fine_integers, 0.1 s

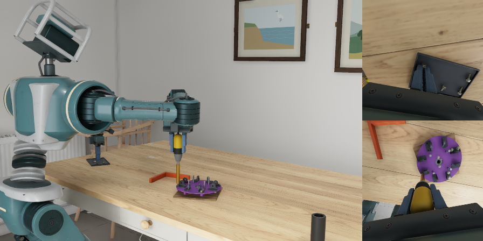R 431 -254 182, 0 0 -100, 41 -91 0, 36. L 555 454 15, 0 0 -100, -37 -93 0, 4. Base. Camera -783 -1405 543, 72 68 -14, 68 -73 0
43096,-25387,18154,-30714,-6536,-76,3594,55504,45368,1501,30862,-5865,18,389,0,0,0

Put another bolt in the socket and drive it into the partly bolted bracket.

43097,-25387,18154,-30718,-6533,-73,0,55465,45394,1391,30847,-5874,6,0,-4,-6,0
